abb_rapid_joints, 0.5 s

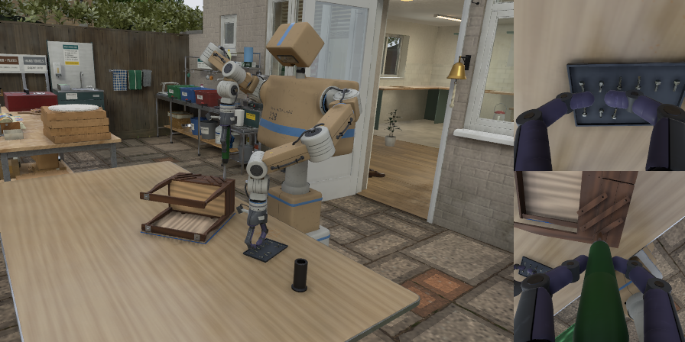R joints 123 4 -107 108 -67 25 -31, 327 -75 301, 3 0 -100, -70 -71 -2, 22, tips 0 -19 145, 0 20 146. L joints 69 29 -98 75 -68 -14 157, 398 262 22, 0 0 -100, -93 -37 0, 10, tips 0 14 130, 0 -13 130. Torso joints 555. Base. Camera 1124 1257 654, -56 -78 -28, -82 57 4
T_ROB_R: MoveAbsJ [123.2,4.2,-106.6,107.9,-67.0,24.8,-30.7], vmax, fine, tool0;
T_ROB_R: g_MoveTo 22.3;
T_ROB_R: Set_thumb [0.0,-18.9,145.0];
T_ROB_R: Set_index [0.0,20.0,146.4];
T_ROB_L: MoveAbsJ [69.3,28.6,-97.7,75.3,-67.7,-13.6,156.7], vmax, fine, tool0;
T_ROB_L: g_MoveTo 10.1;
T_ROB_L: Set_thumb [0.0,13.7,129.6];
T_ROB_L: Set_index [0.0,-13.1,130.3];
Set_torso [554.8];
Set_base [0.0,0.0,0.0];

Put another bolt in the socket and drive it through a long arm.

T_ROB_R: MoveAbsJ [122.2,4.0,-107.2,108.1,-66.6,23.8,-30.6], vmax, fine, tool0;
T_ROB_R: g_MoveTo 7.5;
T_ROB_R: Set_thumb [0.0,8.1,132.0];
T_ROB_R: Set_index [0.0,-20.5,122.9];
T_ROB_L: MoveAbsJ [69.4,28.6,-97.6,75.2,-67.8,-13.5,156.7], vmax, fine, tool0;
T_ROB_L: Set_index [0.0,-13.0,130.3];
Set_base [0.0,-0.2,0.0];
